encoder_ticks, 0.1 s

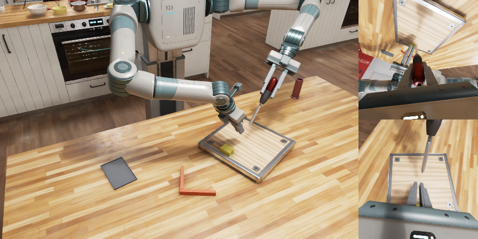R joints 74 23 -91 90 -86 56 -39, 594 58 109, -9 52 -85, 98 17 0, 8. L joints 95 63 -109 120 -89 27 -165, 589 176 251, 35 -67 -66, 68 66 -31, 32. Torso joints 746. Camera 1320 -554 820, -74 34 -58, 42 91 0
2884,2306,1009,3069,1071,2685,1603,8,3128,2762,802,3418,1035,2357,170,32,746

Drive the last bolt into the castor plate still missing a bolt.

2836,2327,1054,3035,1131,2656,1500,9,3172,2718,786,3398,913,2473,433,23,746
